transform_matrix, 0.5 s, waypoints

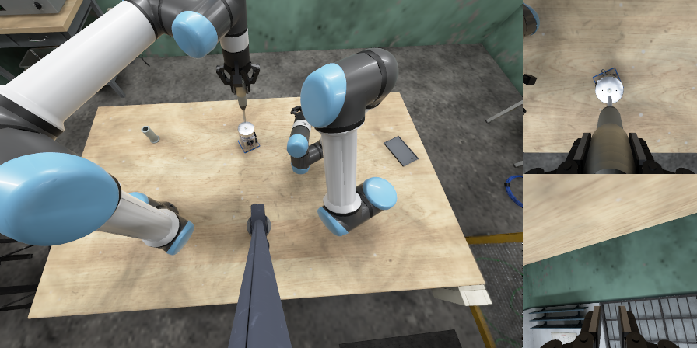R 497 -251 145, 90 -33 -29, 39 90 17, 17. L 424 34 352, 1 0 -100, 0 100 0, 37. Camera -103 -4 839, 38 -2 -92, -6 -100 0
right matrix: -0.209 0.393 0.895 0.497 0.271 0.903 -0.334 -0.251 -0.940 0.173 -0.295 0.145; gripper: 0.017
left matrix: -1.000 0.002 0.014 0.424 0.001 1.000 -0.003 0.034 -0.014 -0.003 -1.000 0.352; gripper: 0.037

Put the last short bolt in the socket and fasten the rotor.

right matrix: -0.309 0.542 0.781 0.503 0.457 0.805 -0.378 -0.356 -0.834 0.240 -0.497 0.132; gripper: 0.012
left matrix: -1.000 0.001 0.013 0.417 0.001 1.000 0.004 0.049 -0.013 0.004 -1.000 0.335; gripper: 0.028
